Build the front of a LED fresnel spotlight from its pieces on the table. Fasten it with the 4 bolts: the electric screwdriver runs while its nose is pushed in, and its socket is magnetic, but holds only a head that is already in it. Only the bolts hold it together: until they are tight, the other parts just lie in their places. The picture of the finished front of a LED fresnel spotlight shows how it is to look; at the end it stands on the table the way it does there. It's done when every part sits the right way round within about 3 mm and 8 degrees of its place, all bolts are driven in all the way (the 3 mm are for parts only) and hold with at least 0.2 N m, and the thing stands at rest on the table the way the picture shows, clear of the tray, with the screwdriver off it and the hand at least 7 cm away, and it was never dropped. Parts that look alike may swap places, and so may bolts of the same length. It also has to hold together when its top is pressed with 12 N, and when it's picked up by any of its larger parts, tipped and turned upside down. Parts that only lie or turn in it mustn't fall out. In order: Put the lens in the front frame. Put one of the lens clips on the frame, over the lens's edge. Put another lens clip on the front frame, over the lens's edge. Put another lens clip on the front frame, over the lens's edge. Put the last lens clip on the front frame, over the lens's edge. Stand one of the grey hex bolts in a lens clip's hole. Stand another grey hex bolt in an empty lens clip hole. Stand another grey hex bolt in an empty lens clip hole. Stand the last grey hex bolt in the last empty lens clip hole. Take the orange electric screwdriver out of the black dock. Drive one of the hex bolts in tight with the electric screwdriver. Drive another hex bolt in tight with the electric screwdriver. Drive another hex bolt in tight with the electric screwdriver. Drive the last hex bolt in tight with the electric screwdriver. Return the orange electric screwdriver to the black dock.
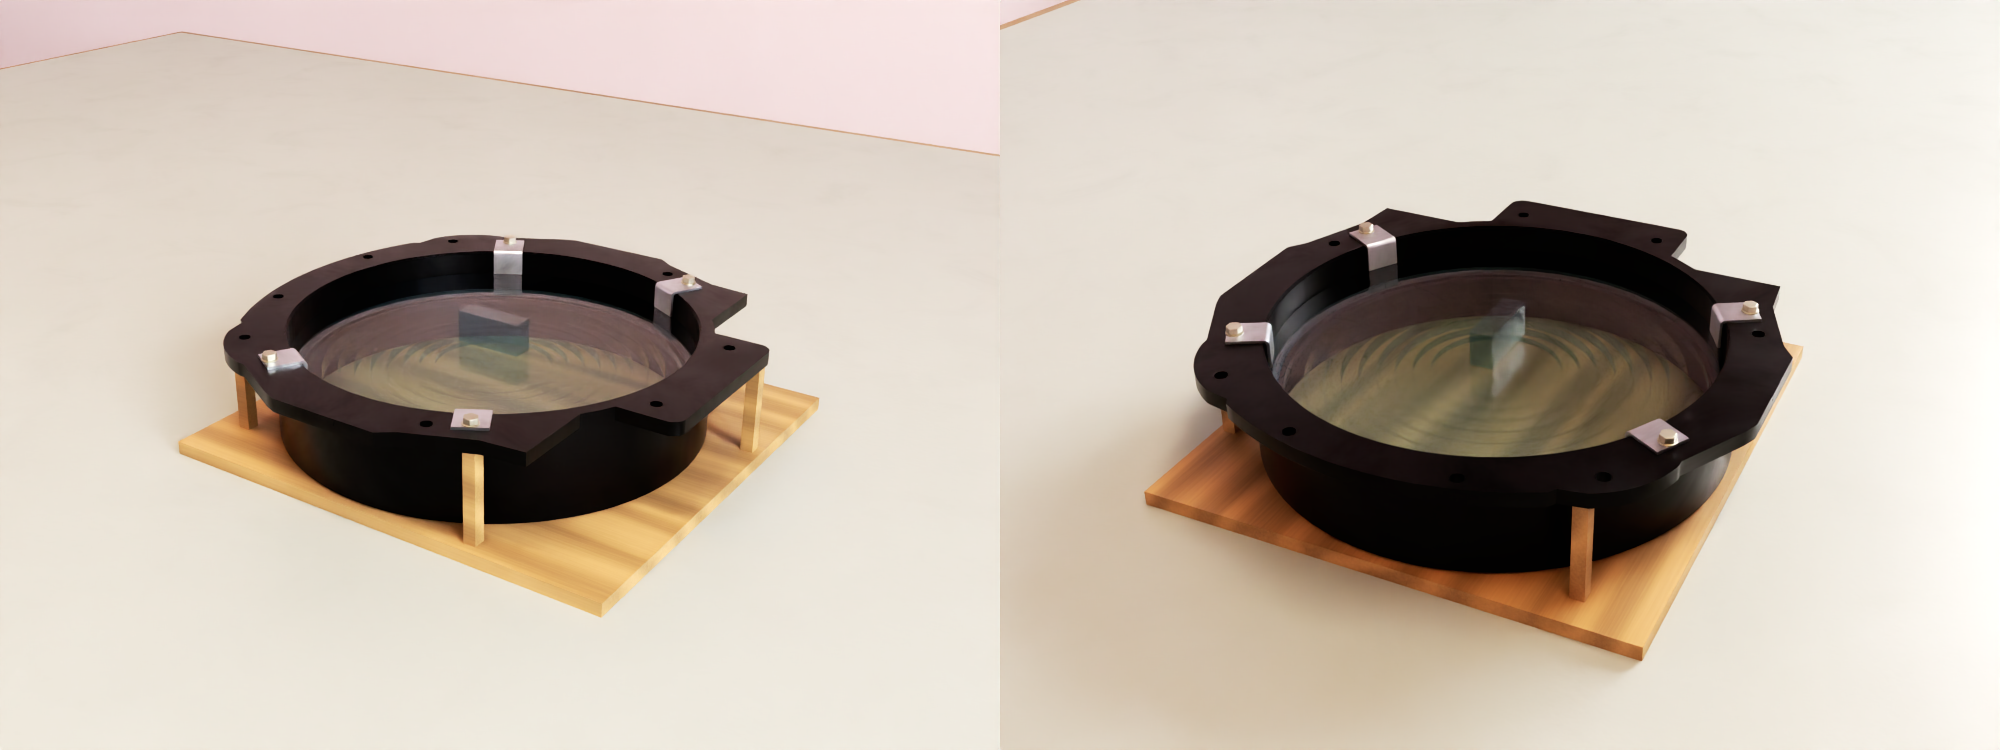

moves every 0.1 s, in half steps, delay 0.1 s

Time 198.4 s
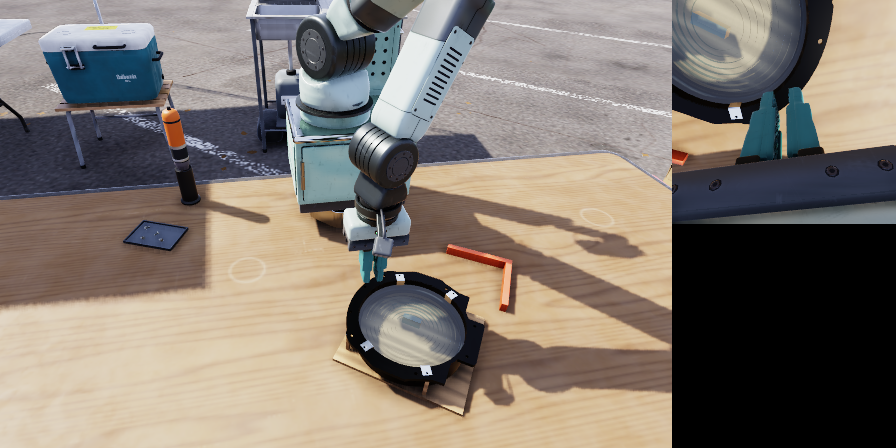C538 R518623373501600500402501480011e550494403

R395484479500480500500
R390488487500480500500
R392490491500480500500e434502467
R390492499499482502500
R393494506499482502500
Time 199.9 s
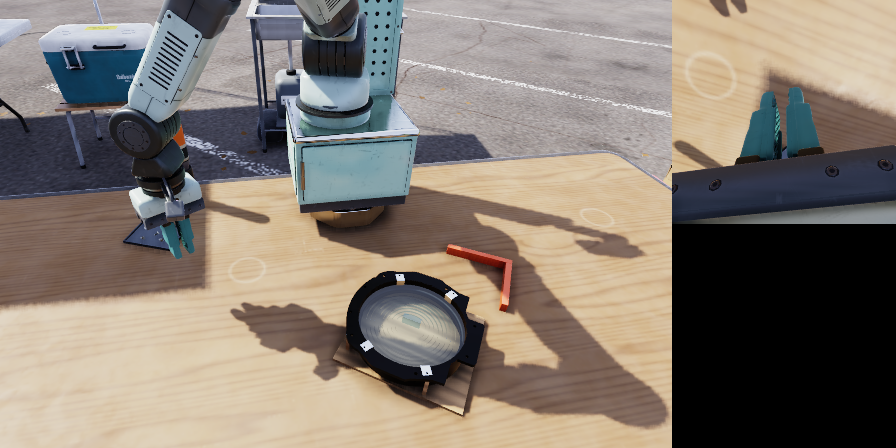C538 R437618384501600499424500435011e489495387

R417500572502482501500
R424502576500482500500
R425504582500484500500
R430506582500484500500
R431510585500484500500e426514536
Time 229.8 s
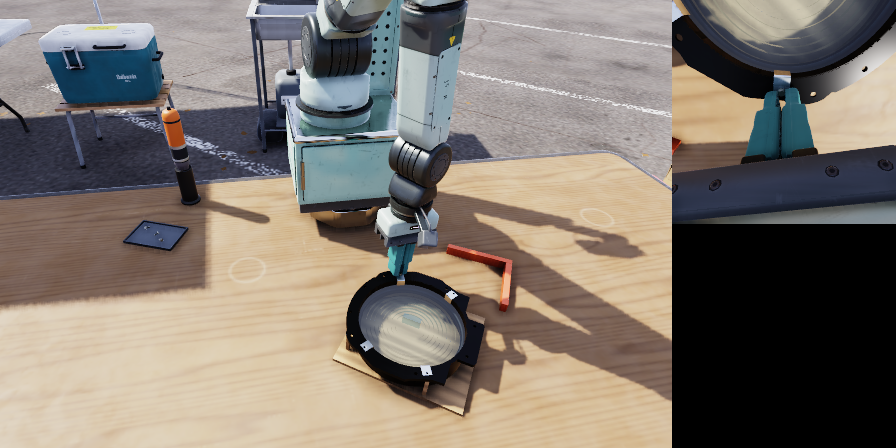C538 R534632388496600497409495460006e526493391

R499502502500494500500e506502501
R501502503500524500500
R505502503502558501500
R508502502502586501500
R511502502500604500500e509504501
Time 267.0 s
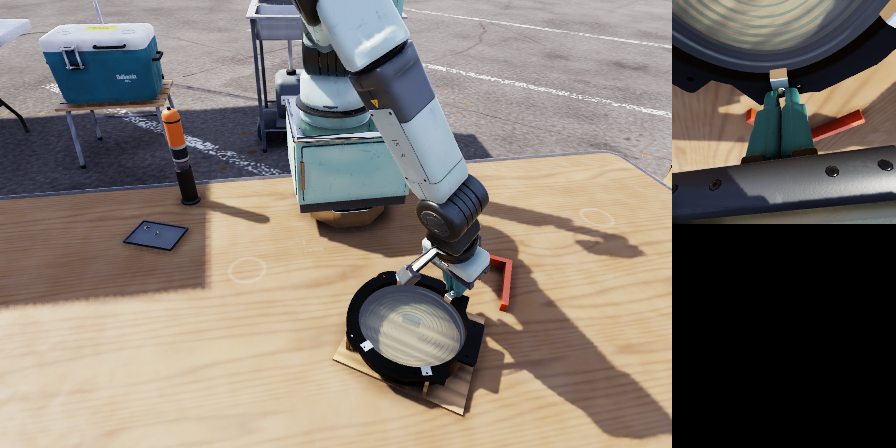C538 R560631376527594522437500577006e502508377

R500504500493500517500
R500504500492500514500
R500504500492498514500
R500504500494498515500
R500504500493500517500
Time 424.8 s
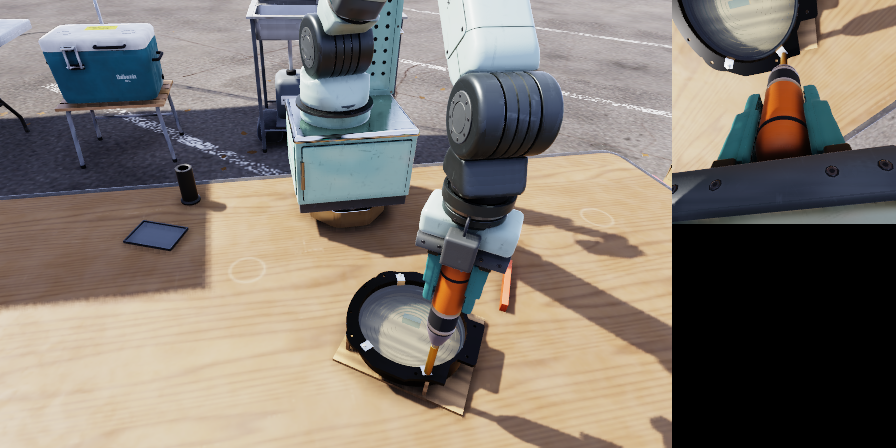C538 R540592335500600500590500456036e528485399

hold
R502508501
R500508500
R500510500
hold
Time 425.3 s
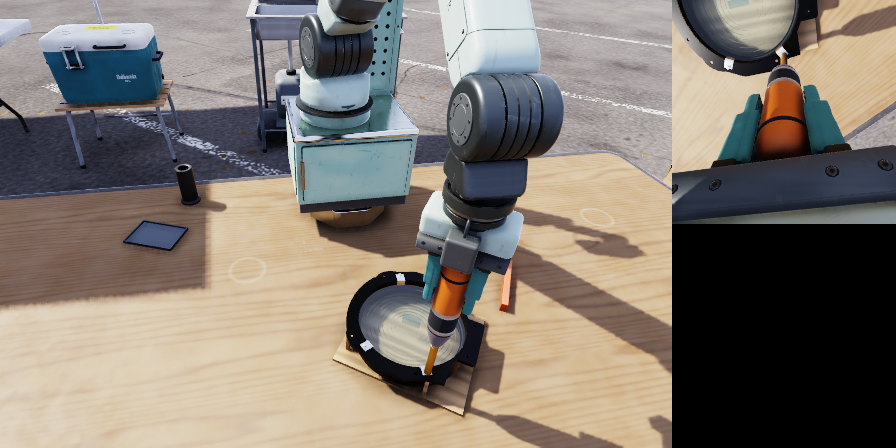C538 R540592335500600500590500456036e529485399

hold
hold
R502508501
R502510501
hold
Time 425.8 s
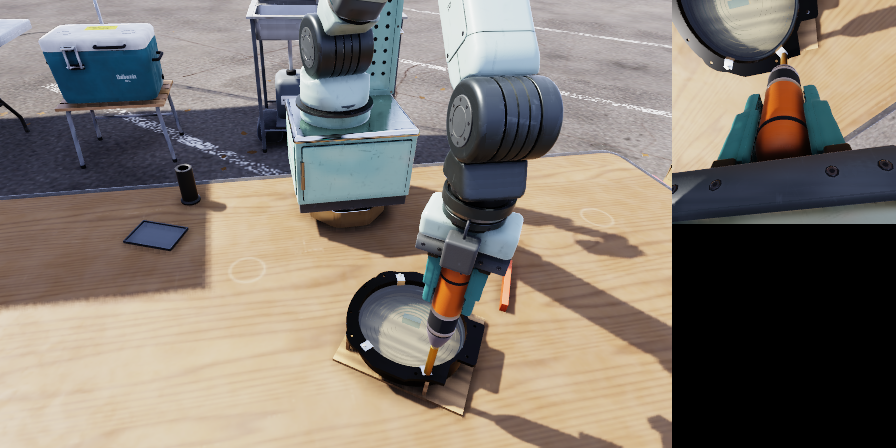C538 R540593335500600500590500456036e529485399

hold
R499508502
R499510502
hold
hold
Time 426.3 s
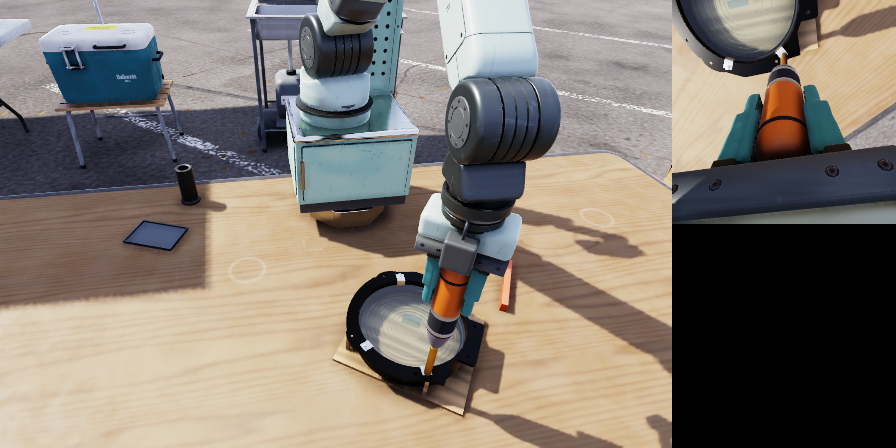C538 R540593335500600500590500456036e529485399

hold
hold
R502510501
hold
hold
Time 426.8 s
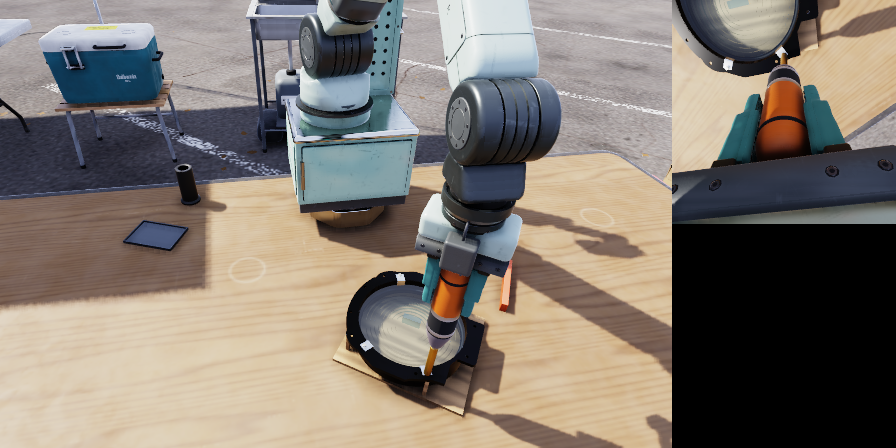C538 R540593335500600500590500456036e529486399

hold
hold
hold
R500510500
hold
hold
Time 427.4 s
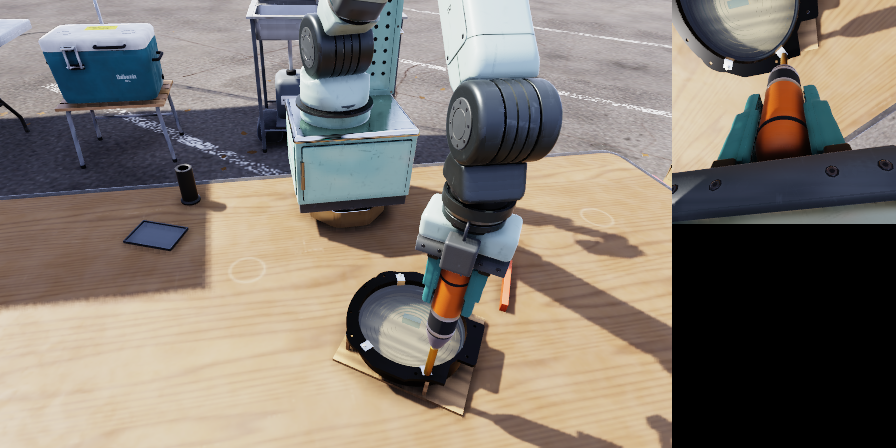C538 R540593335500600500590500456036e529486399

hold
hold
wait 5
R499504502
R499494502
R496476502
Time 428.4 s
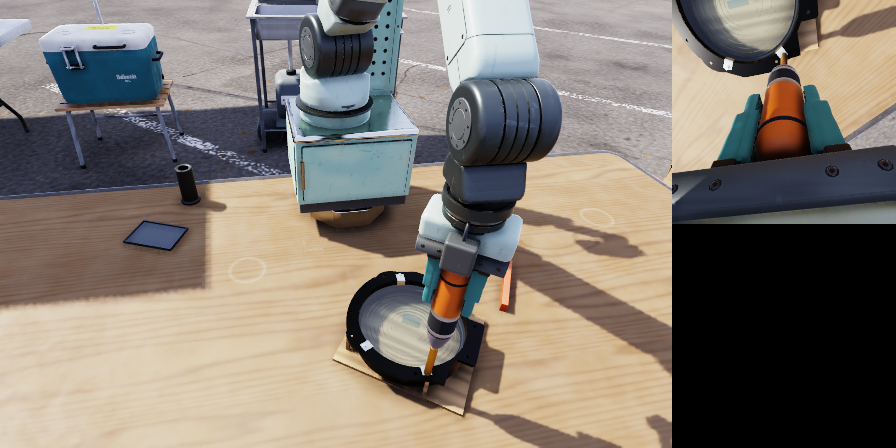C538 R540593335500600500590500456036e529486399

R488458505
R465446512
R440450521
R420468528
R415488532
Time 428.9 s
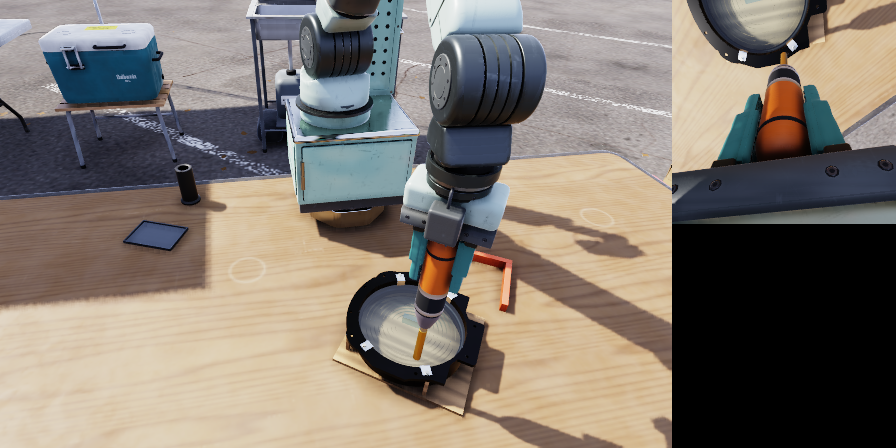C538 R533584337500600500590500456036e524480404

R426508529
R441520522502500501500
R466524511
R484522504
R495512501
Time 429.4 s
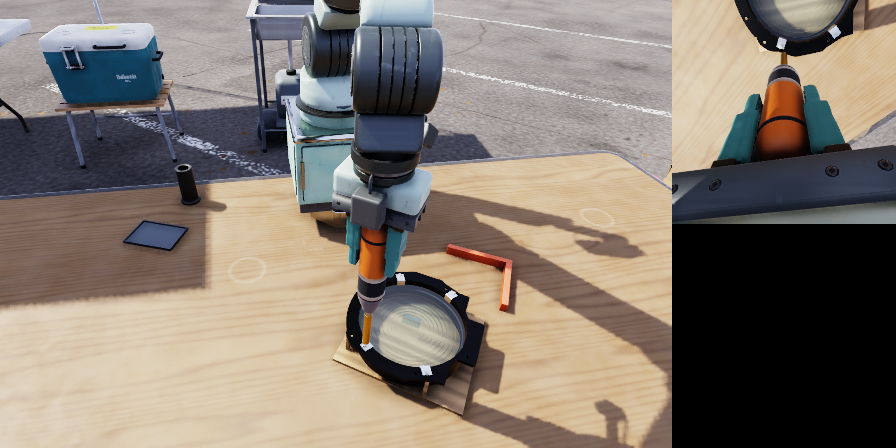C538 R516586343500600500590500456036e517476406

hold
hold
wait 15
R502498501
R502500504
R505502507
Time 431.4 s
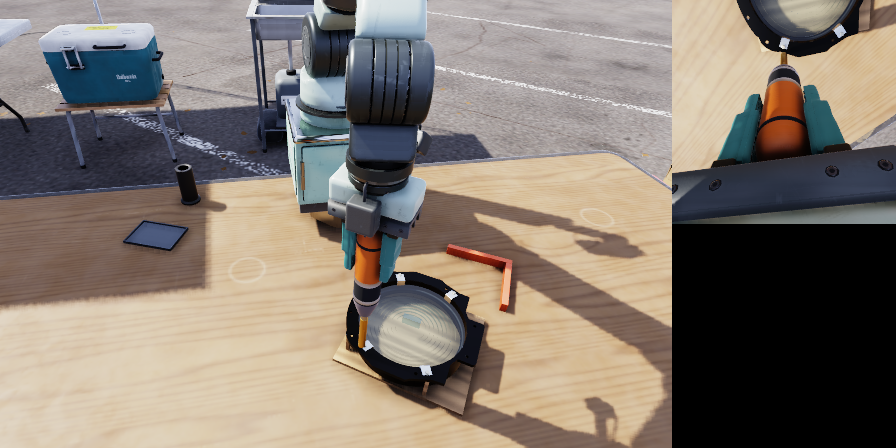C538 R516588343500600500590500456036e517477406

R507504511
R507506511
R505506507
R503504502
hold
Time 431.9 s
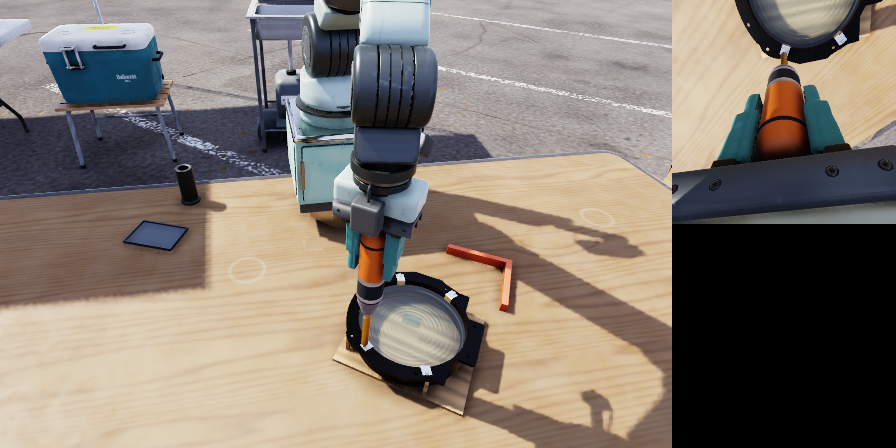C538 R517590345500600500590500455036e517477406

R500498500
hold
R500498500
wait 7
R499498502
hold
hold
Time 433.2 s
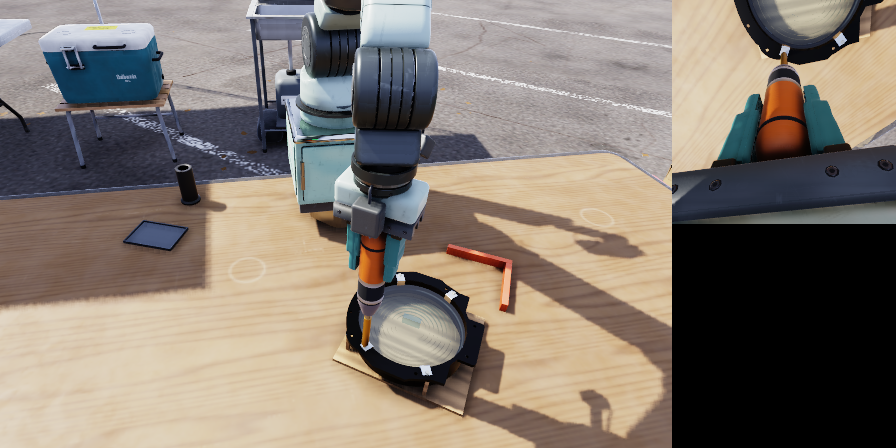C538 R517590346500600500590500456036e517477406

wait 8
R500500500
R500506500
R500510500
R500510500
R500510500
R500510500
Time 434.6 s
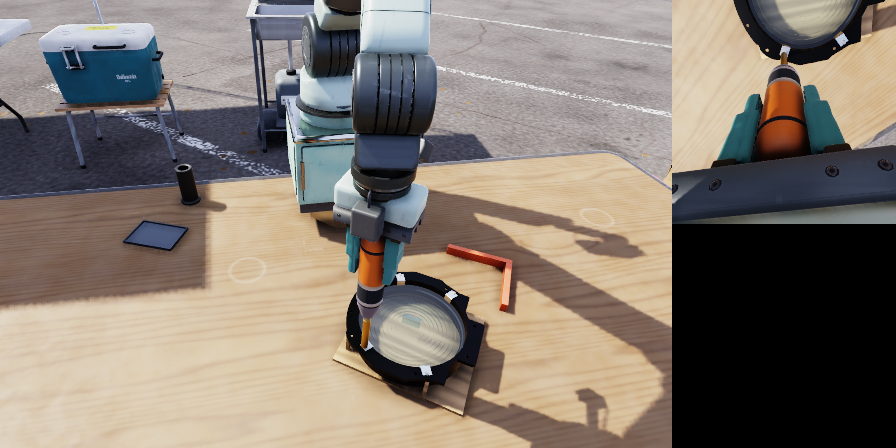C538 R517592345500600500590500455036e518478405

hold
hold
R501508503
hold
R502508501
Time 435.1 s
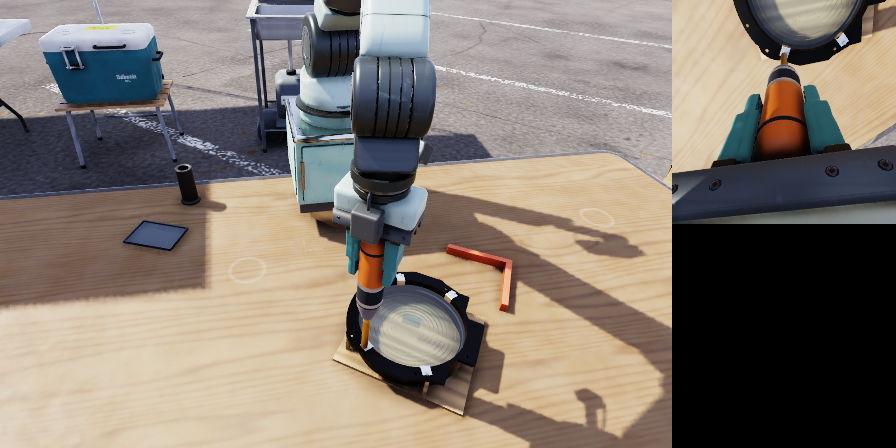C538 R517592345500600500590500455036e518478405

R500508500
hold
hold
R502508501
hold
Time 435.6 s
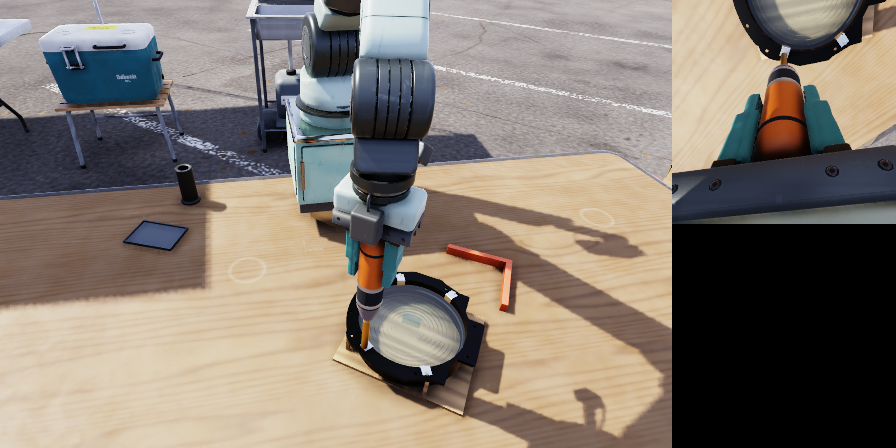C538 R517593345500600500590500455036e518478404

R501508503
R499508502
hold
R500508500
R502510501
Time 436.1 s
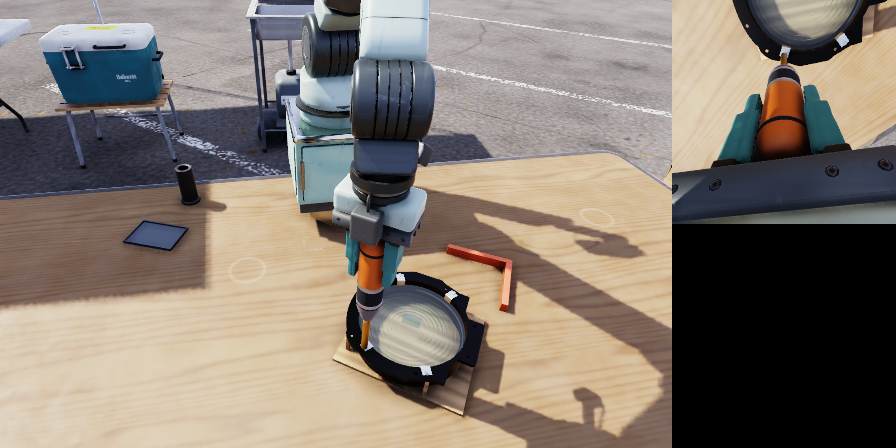C538 R517593345500600500590500455036e518478404

hold
hold
hold
hold
hold
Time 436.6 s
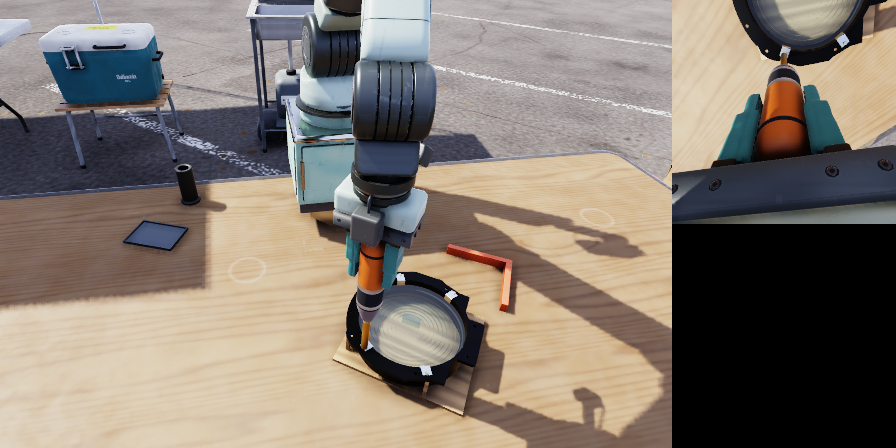C538 R517593345500600500590500456036e518478404

hold
hold
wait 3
R499510502
hold
hold
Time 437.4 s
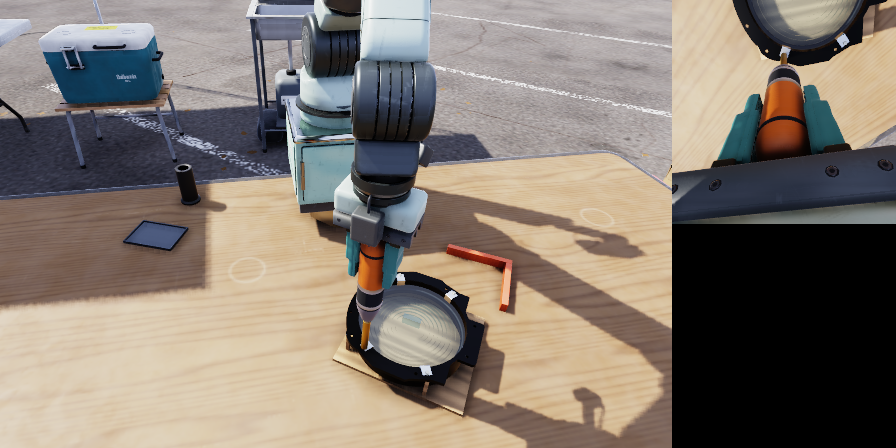C538 R517593345500600500590500456036e518478404

R502508501
hold
hold
hold
hold
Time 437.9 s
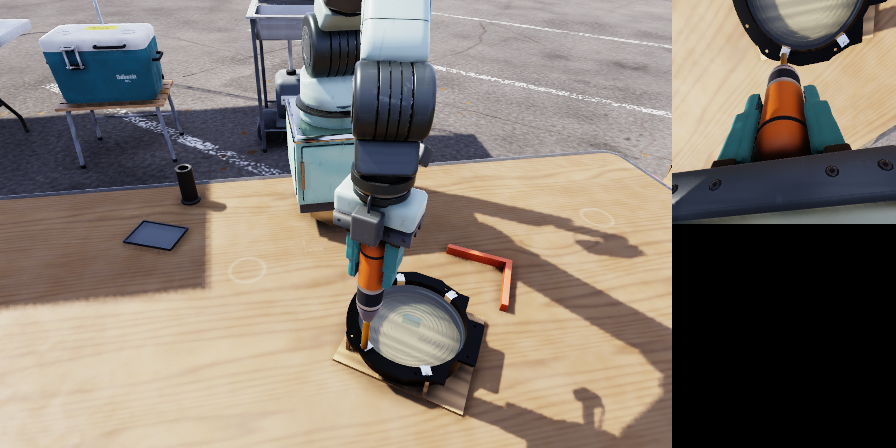C538 R517593345500600500590500455036e518478404

Re490502494
R499506502
R499498502
R496484502
R485468503500504500500
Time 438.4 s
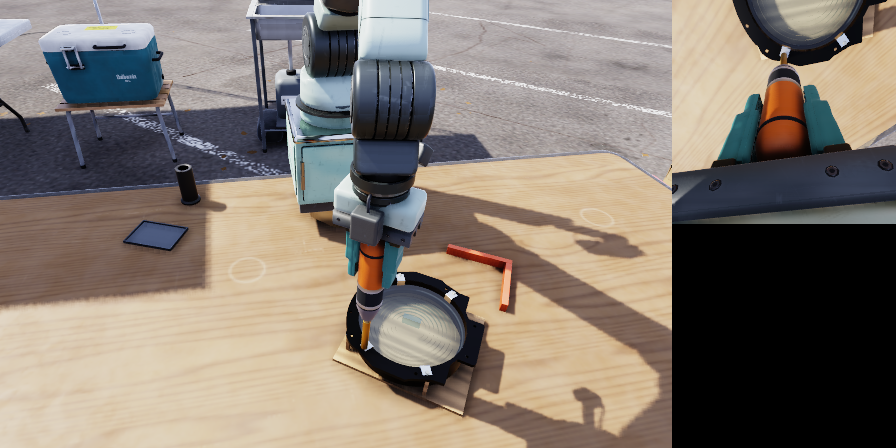C538 R517593345500600500590500455036e516478404

R464454507500510500500
R435450513500520500500
R410458520500528500500
R398468525500532500500
R398474529500534500500
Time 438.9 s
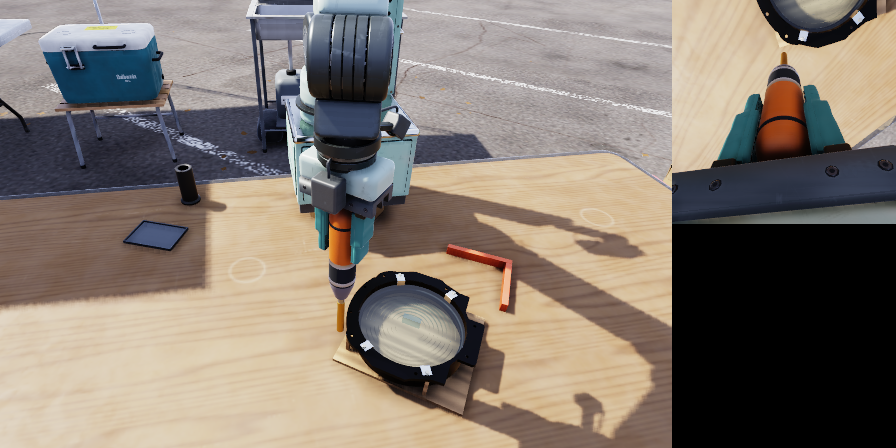C538 R505584348500600500583500445036e511473411

R399478535500534500500
R405482540500532500500
R402482546500534500500
R403482553502534501500
R406482555502534501500
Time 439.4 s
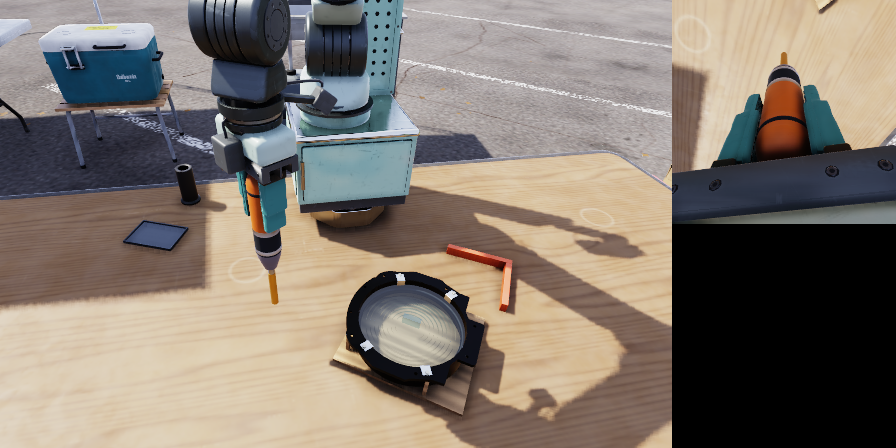C538 R482579356501600500566499425036e503469417

R409484558500534500500
R410486564500534500500
R414488570500534500500
R417490572500534500500
R421492574500534500500
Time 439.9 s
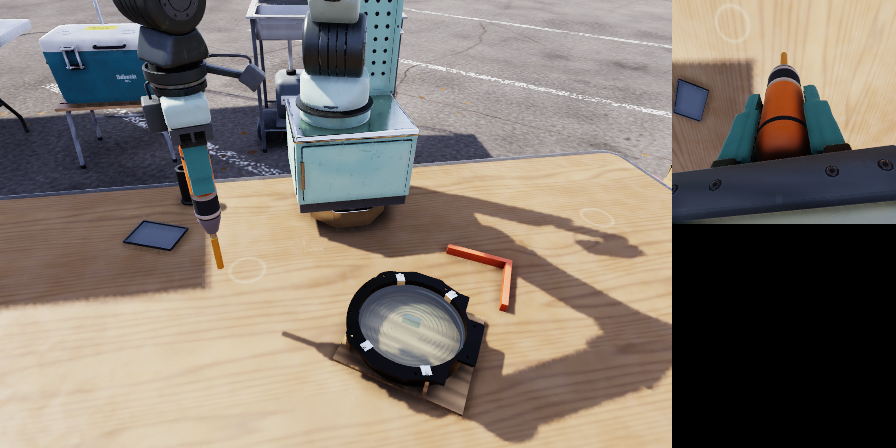C538 R458575371501600500540500408036e496467423

R423492578502534501500
R426492580502536501500
R433492584500536500500
R438496589500536500500
R443496592500536500500
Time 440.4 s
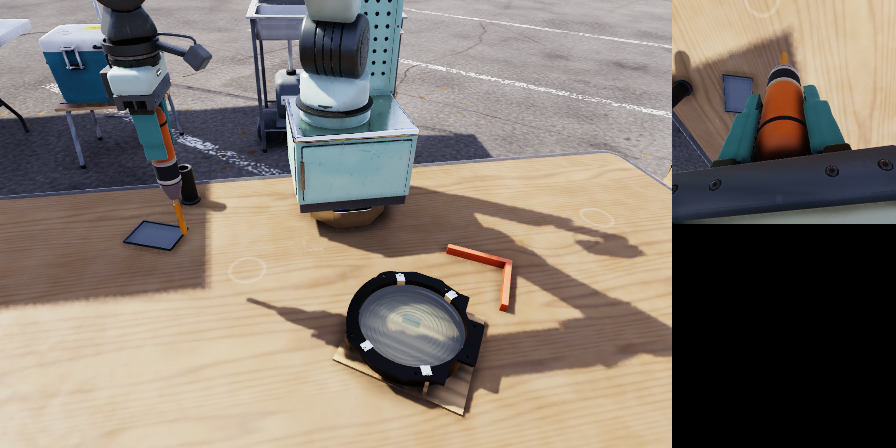C538 R436574393501600500506500400036e490465429

R444496597502536501500
R452496599502536501500
R457496600500536500500
R461496604500538500500
R468496604500538500500
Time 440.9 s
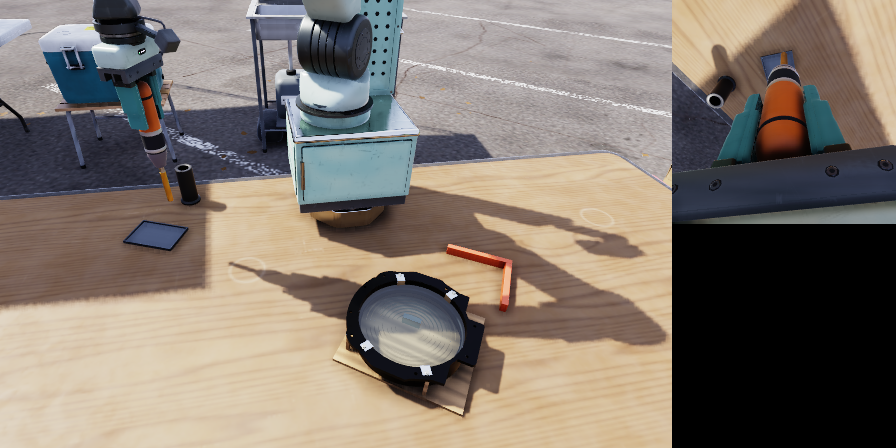C538 R422573418501600500474500403036e485465434

R472498609502538501500
R475502608502538501500
R480506606502538501500
R488510601500538500500
R496512588500534500500
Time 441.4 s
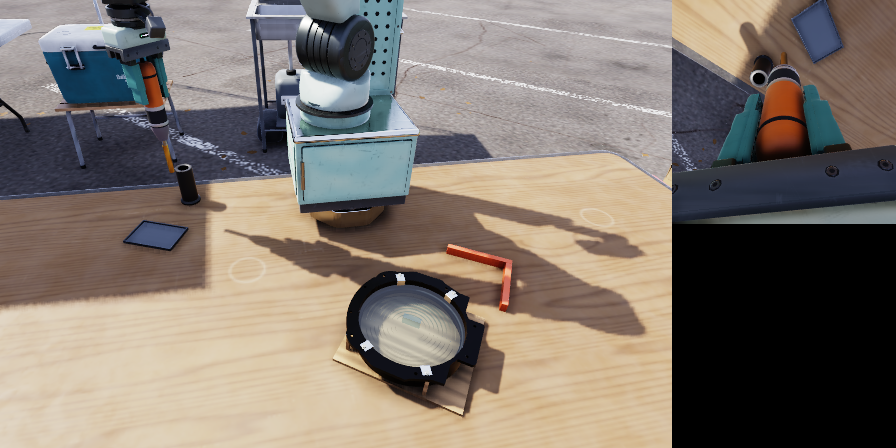C538 R416574442500600500446500416036e479465439

R499514571500528500500
R499516546502518501500
R500514523500510500500
R502508508
R501502503500500500500
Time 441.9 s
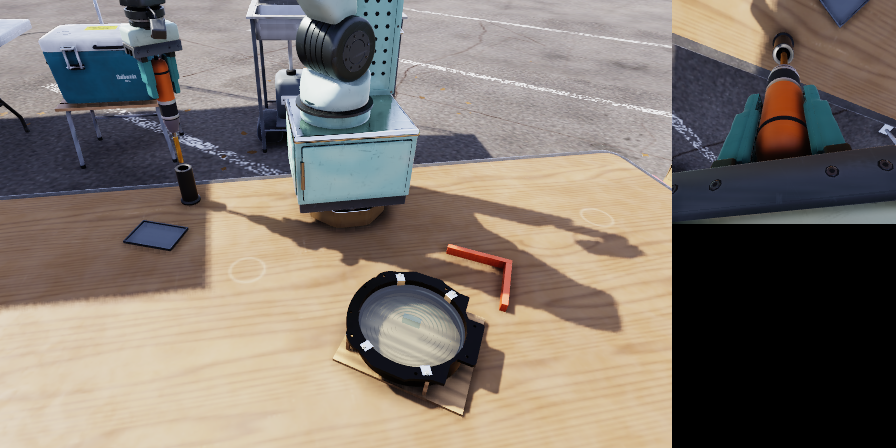C538 R415578461500600500427500431036e474466440

hold
hold
hold
R500502500
R500508500
R500520500
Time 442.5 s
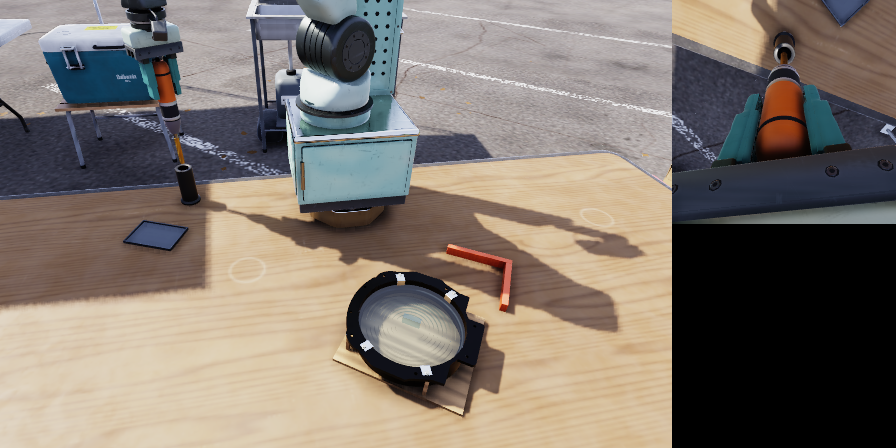C538 R415579461500600500427500431036e473467440

R499530502
R499536502
R502536501
R502536501
R501538503
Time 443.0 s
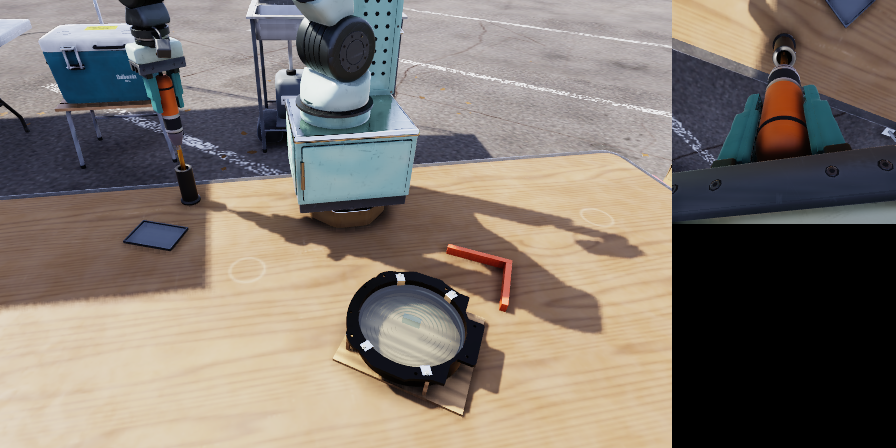C538 R415587461500600500427500431036e467470438

R500538500
R500538500
R500538500
R498536499
R498528499
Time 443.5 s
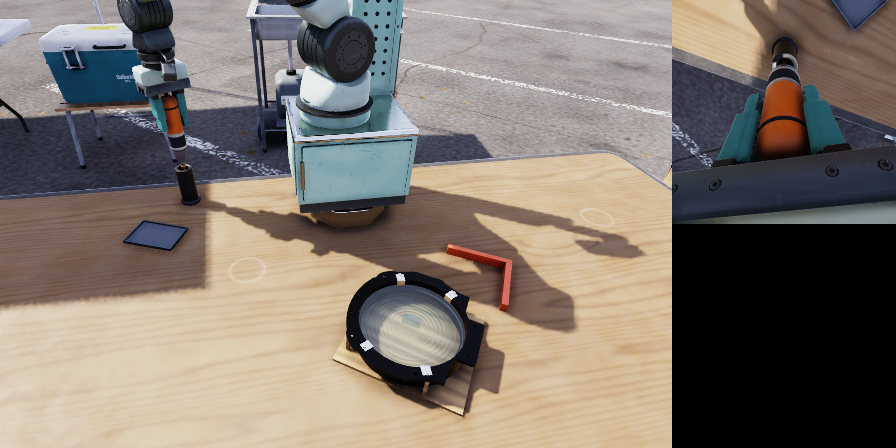C538 R415598461500600500427500432036e458474437

R500520500
R501508498
hold
hold
hold
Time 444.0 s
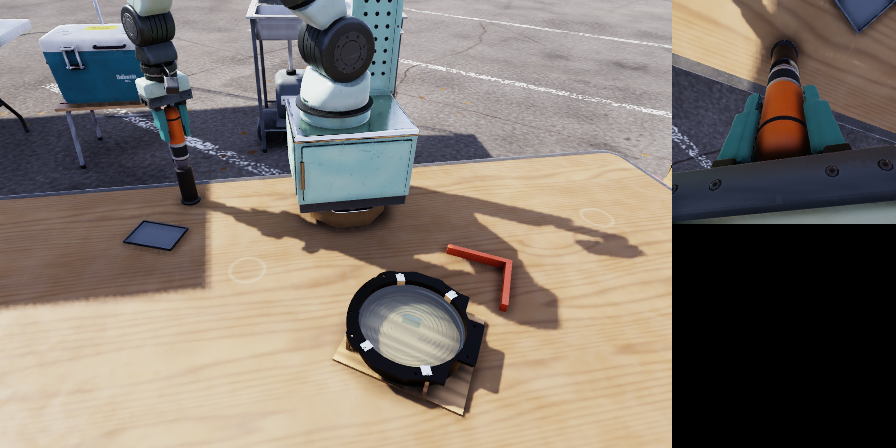C538 R415603461500600500427500431036e455477437

hold
R500500500
R500502500
R502504501
R502504501
R502504501
R502504501
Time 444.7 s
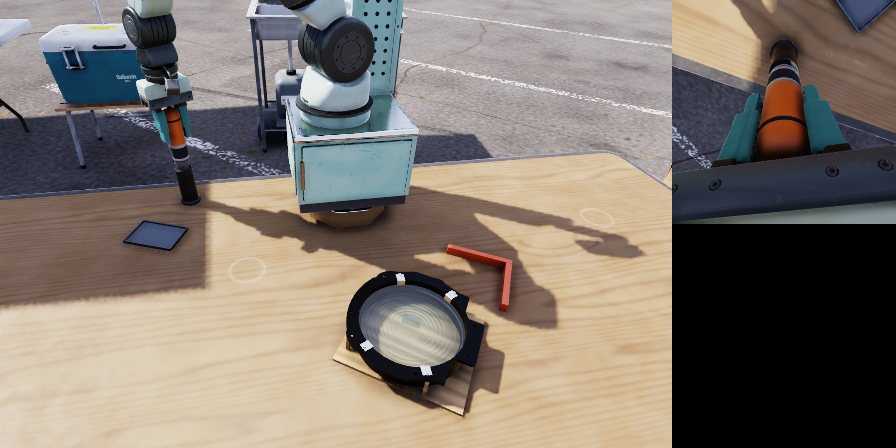C538 R415604461500600500427500432036e454477438

R500496500
hold
hold
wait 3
R503500499500500500525
hold
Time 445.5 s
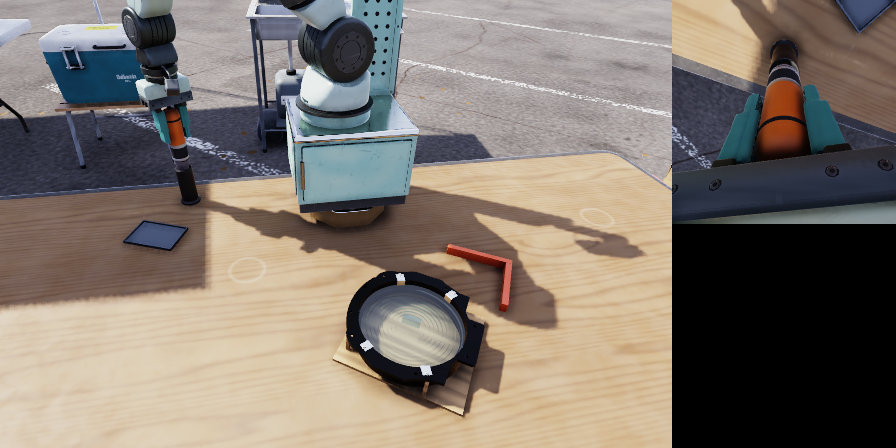C538 R415604461500600500427500431036e454477437

hold
R500500500
hold
hold
hold
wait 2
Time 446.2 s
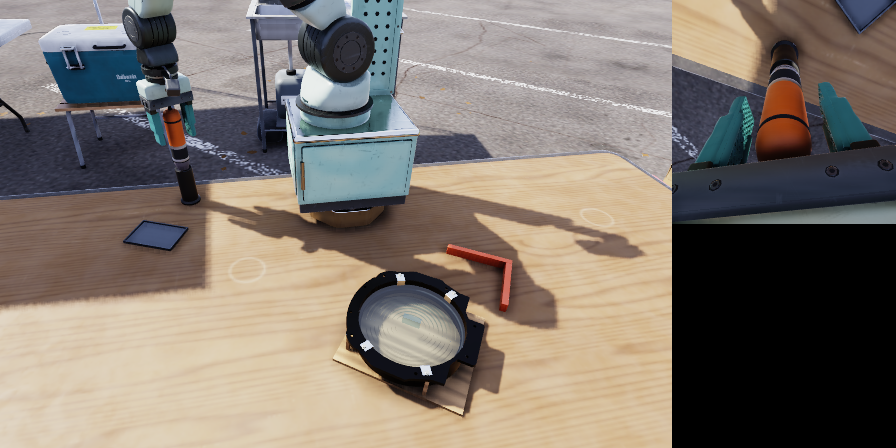C538 R415604461500600500427500431061e454477437

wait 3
R500494500
R500480500
R499460502
R497440501
R498428499
R500420500
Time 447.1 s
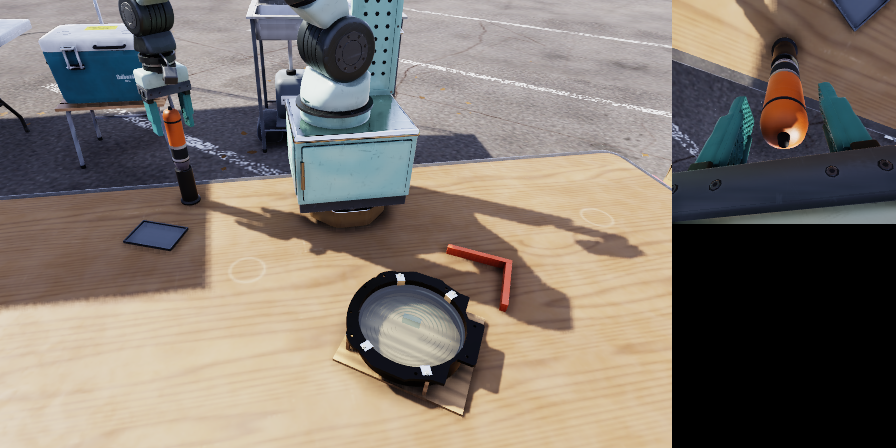C538 R415596461500600500427500432061e460474437

R501420503
R499420502
R500432500
R500450500
R500470500
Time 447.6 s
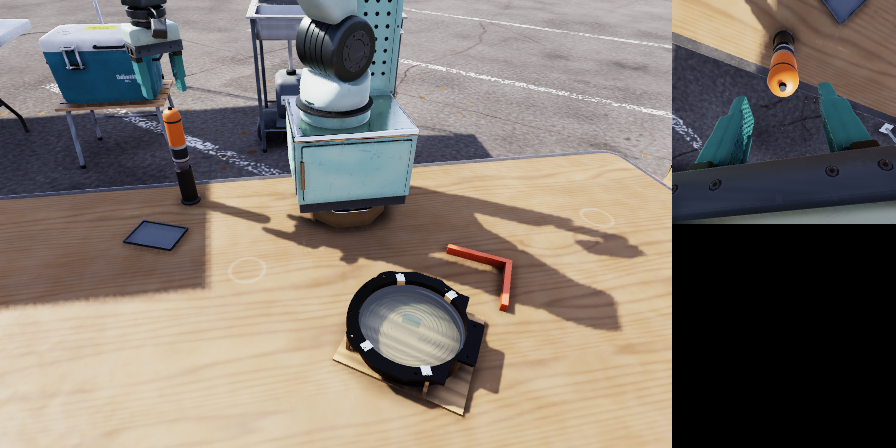C538 R415578461500600500427499431061e475466441

hold
hold
hold
R500500500
hold
